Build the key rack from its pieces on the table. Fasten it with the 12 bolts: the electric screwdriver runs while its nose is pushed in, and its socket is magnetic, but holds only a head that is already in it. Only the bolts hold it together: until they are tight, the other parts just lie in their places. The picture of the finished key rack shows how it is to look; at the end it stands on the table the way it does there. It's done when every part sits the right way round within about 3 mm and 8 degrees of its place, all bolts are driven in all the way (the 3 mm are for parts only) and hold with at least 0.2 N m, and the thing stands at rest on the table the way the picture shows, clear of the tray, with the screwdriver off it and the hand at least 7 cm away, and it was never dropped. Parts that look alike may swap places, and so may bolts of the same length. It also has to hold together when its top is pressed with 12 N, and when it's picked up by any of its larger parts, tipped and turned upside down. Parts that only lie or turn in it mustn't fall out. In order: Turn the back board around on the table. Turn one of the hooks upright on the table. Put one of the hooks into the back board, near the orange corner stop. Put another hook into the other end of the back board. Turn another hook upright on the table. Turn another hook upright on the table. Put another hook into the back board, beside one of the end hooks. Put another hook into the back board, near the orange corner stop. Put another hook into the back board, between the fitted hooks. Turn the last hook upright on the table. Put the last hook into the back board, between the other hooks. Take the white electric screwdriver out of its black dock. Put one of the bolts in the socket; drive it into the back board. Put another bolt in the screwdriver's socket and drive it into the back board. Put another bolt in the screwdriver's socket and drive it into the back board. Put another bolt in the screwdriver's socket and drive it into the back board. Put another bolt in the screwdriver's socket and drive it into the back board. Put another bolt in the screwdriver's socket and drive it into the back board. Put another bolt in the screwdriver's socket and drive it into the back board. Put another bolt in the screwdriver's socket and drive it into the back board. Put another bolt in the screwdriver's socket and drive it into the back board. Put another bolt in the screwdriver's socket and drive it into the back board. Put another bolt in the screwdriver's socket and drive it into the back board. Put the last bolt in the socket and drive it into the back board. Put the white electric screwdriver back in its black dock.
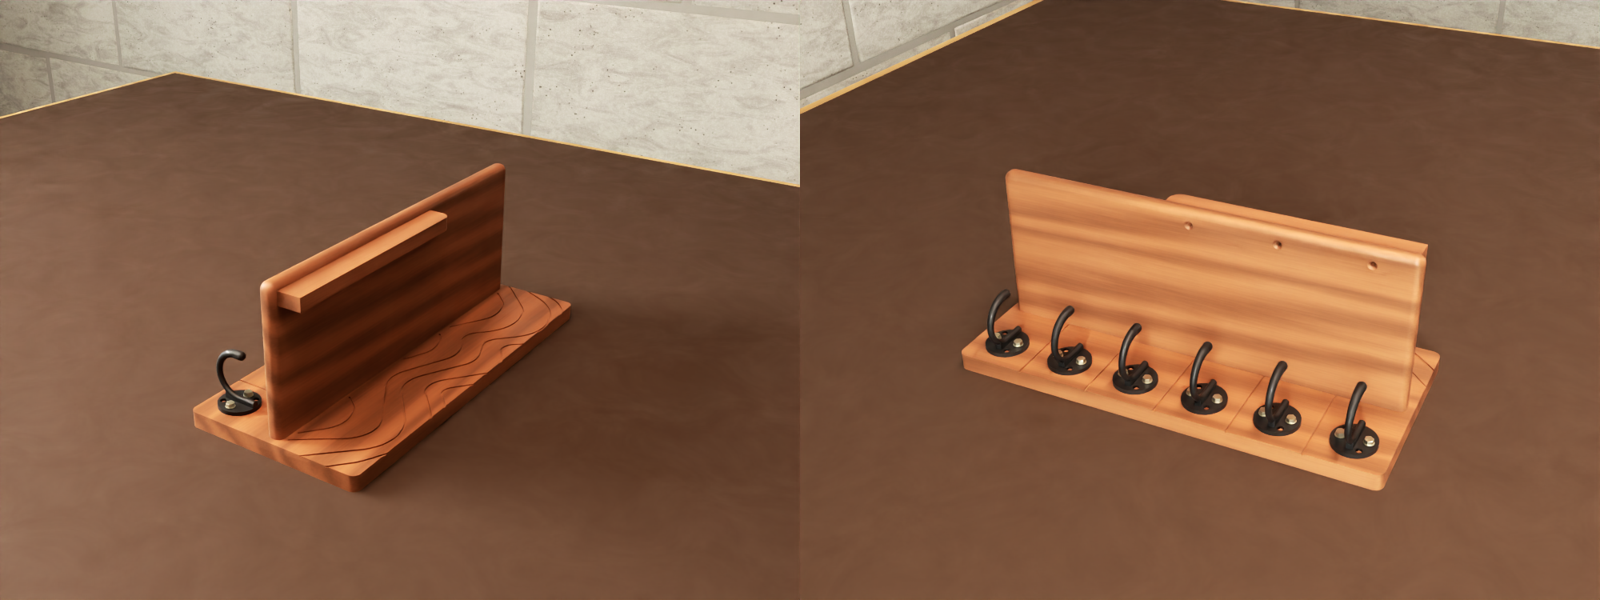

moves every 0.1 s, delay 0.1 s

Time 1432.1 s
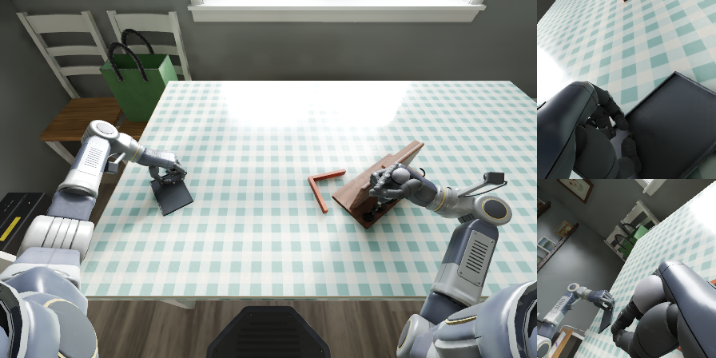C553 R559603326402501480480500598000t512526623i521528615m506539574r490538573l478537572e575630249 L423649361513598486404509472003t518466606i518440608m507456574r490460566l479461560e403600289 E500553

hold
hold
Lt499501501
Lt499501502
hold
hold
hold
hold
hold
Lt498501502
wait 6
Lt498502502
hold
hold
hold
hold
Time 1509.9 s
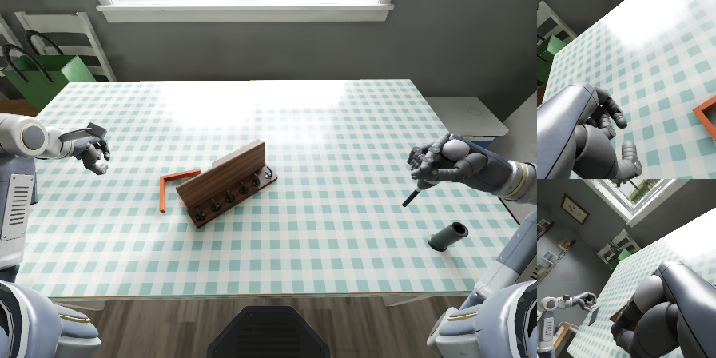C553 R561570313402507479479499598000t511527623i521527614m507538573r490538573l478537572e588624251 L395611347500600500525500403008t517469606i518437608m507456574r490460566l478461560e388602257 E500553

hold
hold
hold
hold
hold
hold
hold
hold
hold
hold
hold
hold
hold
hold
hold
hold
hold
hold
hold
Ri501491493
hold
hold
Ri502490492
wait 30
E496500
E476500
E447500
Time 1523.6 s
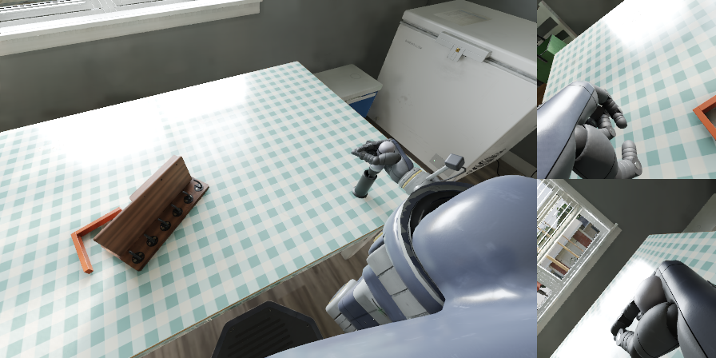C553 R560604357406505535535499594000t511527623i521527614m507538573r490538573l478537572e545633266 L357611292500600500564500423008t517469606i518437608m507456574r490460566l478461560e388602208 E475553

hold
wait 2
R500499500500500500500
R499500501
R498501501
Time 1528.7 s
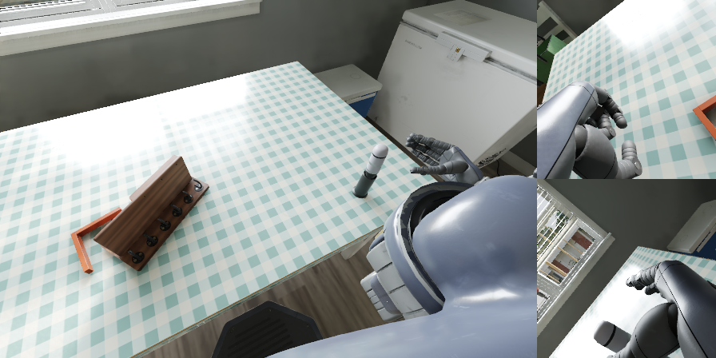C553 R590599346406505535535500594096t515488623i521602625m504606625r488606622l473603603e565629274 L357611292500600500564500423008t517469606i518437608m507456574r490460566l478461560e388602208 E475553

hold
hold
hold
hold
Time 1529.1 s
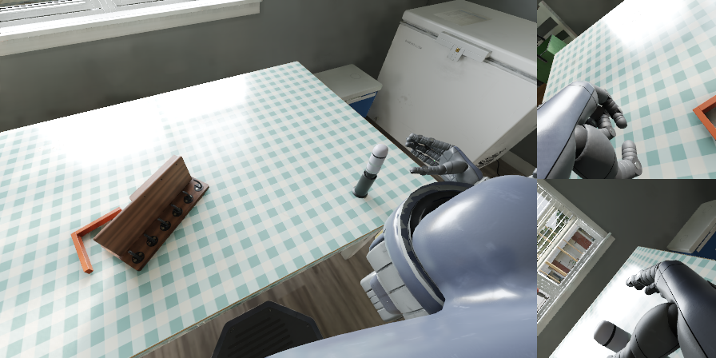C553 R590599346406505535535500594096t515488623i521602625m504606625r488606622l473603603e565629274 L357611292500600500564500423008t517469606i518437608m507456574r490460566l478461560e388602208 E475553

done
